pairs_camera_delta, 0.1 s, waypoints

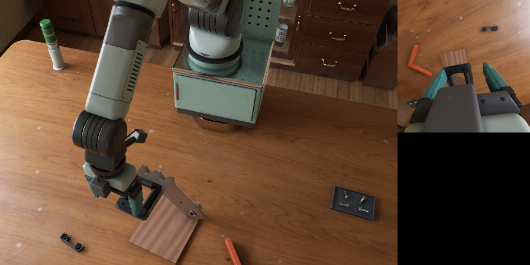R -175 143 888, -1 64 77, -89 -35 27, 88. Camera 1002, 1 -64 -77

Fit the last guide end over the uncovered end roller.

position x=-24 y=-1 z=-2 rotation rx=+1.3 ry=+0.1 rz=-1.1
